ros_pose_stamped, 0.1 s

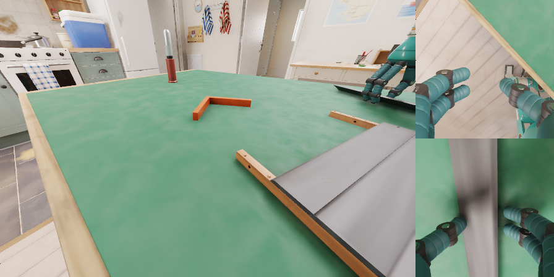R 596 -530 18, 0 4 -100, -11 99 4, 43, tips 0 -30 146, 12 30 147, -12 30 147. L 400 400 258, 0 0 -100, 3 -100 0, 34, tips 0 26 145, 12 -25 147, -12 -25 147. Base. Camera 181 -1 139, 84 -1 -54, -1 -100 0
right_pose: {position: {x: 0.5964, y: -0.5303, z: 0.0184}, orientation: {x: -0.053, y: 0.998, z: 0.018, w: 0.001}}
right_gripper: {position: 0.0430}
right_thumb: {thumb_x: 0.0000, thumb_y: -0.0301, thumb_z: 0.1455}
right_index: {index_x: 0.0115, index_y: 0.0299, index_z: 0.1467}
right_middle: {middle_x: -0.0115, middle_y: 0.0300, middle_z: 0.1465}
left_pose: {position: {x: 0.4000, y: 0.4004, z: 0.2582}, orientation: {x: -1.000, y: -0.013, z: -0.002, w: 0.001}}
left_gripper: {position: 0.0342}
left_thumb: {thumb_x: 0.0000, thumb_y: 0.0262, thumb_z: 0.1453}
left_index: {index_x: 0.0115, index_y: -0.0250, index_z: 0.1467}
left_middle: {middle_x: -0.0115, middle_y: -0.0251, middle_z: 0.1466}
base: {forward: 0.0000, left: 0.0000, turn_left: 0.000}

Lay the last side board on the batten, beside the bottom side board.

right_pose: {position: {x: 0.5963, y: -0.5332, z: 0.0145}, orientation: {x: -0.053, y: 0.998, z: 0.020, w: 0.001}}
right_gripper: {position: 0.0439}
right_thumb: {thumb_x: 0.0000, thumb_y: -0.0301, thumb_z: 0.1465}
right_index: {index_x: 0.0115, index_y: 0.0298, index_z: 0.1463}
right_middle: {middle_x: -0.0115, middle_y: 0.0303, middle_z: 0.1461}
left_pose: {position: {x: 0.4003, y: 0.4001, z: 0.2583}, orientation: {x: -1.000, y: -0.013, z: -0.002, w: 0.001}}
left_gripper: {position: 0.0339}
left_thumb: {thumb_x: 0.0000, thumb_y: 0.0261, thumb_z: 0.1453}
left_index: {index_x: 0.0115, index_y: -0.0253, index_z: 0.1464}
left_middle: {middle_x: -0.0115, middle_y: -0.0252, middle_z: 0.1465}
base: {forward: -0.0001, left: -0.0002, turn_left: 0.000}
